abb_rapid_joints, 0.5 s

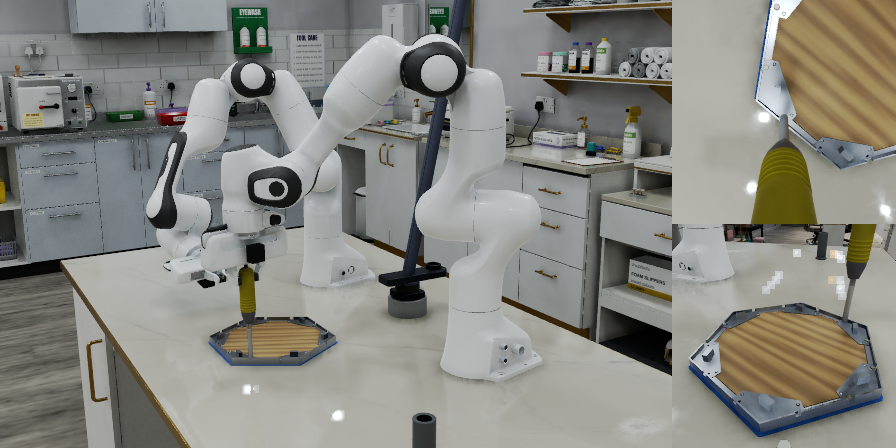R joints -29 26 24 141 64 71 18, 429 -213 105, -21 94 -26, 98 21 0, 2. L joints -46 7 77 138 -9 40 -40, 479 106 200, 0 -1 -100, -98 -20 0, 34. Camera 1062 1658 707, -45 -86 -23, -89 46 -2
T_ROB_R: MoveAbsJ [-29.3,26.1,23.9,141.2,63.7,71.3,18.0], vmax, fine, tool0;
T_ROB_R: g_MoveTo 1.7;
T_ROB_L: MoveAbsJ [-45.9,7.0,76.6,138.4,-9.3,40.0,-40.4], vmax, fine, tool0;
T_ROB_L: g_MoveTo 33.6;

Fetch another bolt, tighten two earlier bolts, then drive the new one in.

T_ROB_R: g_MoveTo 0.3;
T_ROB_L: MoveAbsJ [-46.0,6.7,76.8,138.5,-9.2,39.7,-40.4], vmax, fine, tool0;
T_ROB_L: g_MoveTo 27.1;
